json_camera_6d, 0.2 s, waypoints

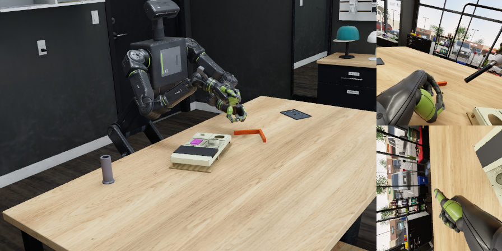R 238 -144 1828, 97 -14 -20, 4 88 -47, 0, tips 66 95 80, 22 39 76, 5 34 72, -11 33 71, -29 43 75. L 240 -16 2062, 7 78 -62, -96 23 18, 0, tips 18 -38 105, 19 -52 107, 7 -44 68, -10 -41 60, -21 -40 54. Base. Camera 731, -6 -94 -32
{"right": {"position": [0.238, -0.144, 1.828], "rotation": [-0.242, -0.446, -0.862, 0.037, 0.883, -0.468], "gripper": 0.000, "thumb": [0.066, 0.095, 0.080], "index": [0.022, 0.039, 0.076], "middle": [0.005, 0.034, 0.072], "ring": [-0.011, 0.033, 0.071], "little": [-0.029, 0.043, 0.075]}, "left": {"position": [0.240, -0.016, 2.062], "rotation": [-0.278, -0.580, -0.766, -0.958, 0.228, 0.175], "gripper": 0.000, "thumb": [0.018, -0.038, 0.105], "index": [0.019, -0.052, 0.107], "middle": [0.007, -0.044, 0.068], "ring": [-0.010, -0.041, 0.060], "little": [-0.021, -0.040, 0.054]}, "base": [0.000, 0.000, 0.000]}

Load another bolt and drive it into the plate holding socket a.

{"right": {"position": [0.248, -0.127, 1.852], "rotation": [-0.242, -0.447, -0.861, -0.046, 0.892, -0.450], "gripper": 0.000, "thumb": [0.064, 0.096, 0.080], "index": [0.022, 0.041, 0.071], "middle": [0.005, 0.037, 0.067], "ring": [-0.011, 0.035, 0.067], "little": [-0.029, 0.043, 0.073]}, "left": {"position": [0.240, -0.017, 2.063], "rotation": [-0.318, -0.575, -0.754, -0.938, 0.308, 0.161], "gripper": 0.000, "thumb": [0.018, -0.040, 0.105], "index": [0.019, -0.051, 0.106], "middle": [0.007, -0.044, 0.068], "ring": [-0.010, -0.041, 0.060], "little": [-0.021, -0.040, 0.054]}, "base": [0.000, 0.000, 0.000]}
